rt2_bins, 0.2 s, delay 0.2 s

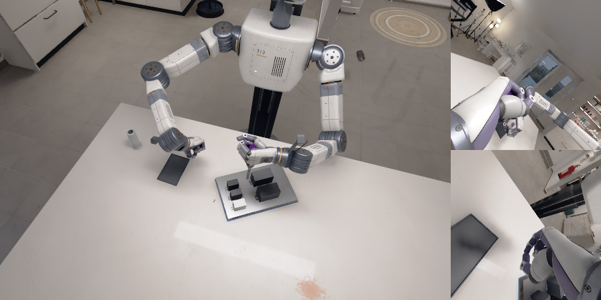R 506 -206 848, 13 31 -94, -99 3 -12, 0, tips 18 41 105, 19 54 107, 7 44 67, -10 41 60, -22 41 54. L 530 -23 1092, -49 -87 0, -87 48 -13, 0, tips 36 -65 102, 20 -37 69, 6 -35 70, -9 -30 67, -21 -28 67. Base. Camera 1045 81 1784, -54 -16 -83, -30 95 2

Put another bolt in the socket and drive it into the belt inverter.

0 130 130 146 146 119 110 255 128 128 128 128 128 128 128 128 128 128 128 128 128 128 128 132 119 128 128 128 128 255 128 128 128 128 128 128 128 128 128 128 128 128 128 128 128 128 128 128
